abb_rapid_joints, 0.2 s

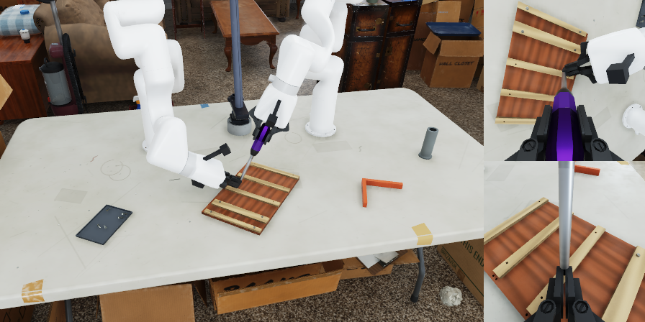R joints -1 16 10 140 83 55 -151, 432 -100 68, 0 85 -52, 100 0 0, 2. L joints 26 -3 10 125 25 47 -1, 433 -8 232, 1 -39 -92, -36 -86 36, 27. Camera 1471 -266 861, -81 15 -56, 18 98 0
T_ROB_R: MoveAbsJ [-0.9,16.1,10.4,140.2,82.5,55.3,-151.4], vmax, fine, tool0;
T_ROB_R: g_MoveTo 2.0;
T_ROB_L: MoveAbsJ [26.0,-2.8,9.9,124.5,25.5,46.8,-0.6], vmax, fine, tool0;
T_ROB_L: g_MoveTo 27.2;

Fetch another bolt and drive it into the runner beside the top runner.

T_ROB_R: MoveAbsJ [-0.9,16.2,10.4,140.2,82.5,55.3,-151.4], vmax, fine, tool0;
T_ROB_R: g_MoveTo 0.0;
T_ROB_L: MoveAbsJ [26.0,-2.9,9.9,124.5,25.4,46.9,-0.3], vmax, fine, tool0;
T_ROB_L: g_MoveTo 1.5;
